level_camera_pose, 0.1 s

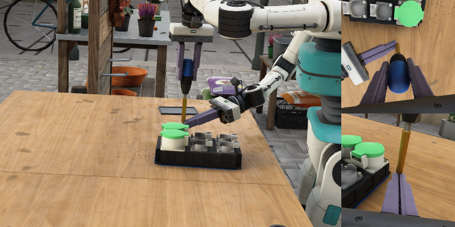R 85 538 1765, -87 31 -37, -39 0 92, 1. L 73 377 1758, -3 99 12, -98 -1 -20, 36. Base. Camera 1363, 2 27 96, 100 -6 0
R521634691413531463461500592001 L518594690497599512402499480036 B500500500

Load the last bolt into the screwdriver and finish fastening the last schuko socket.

R521634691413531463461500592015 L518594690497599512402500480026
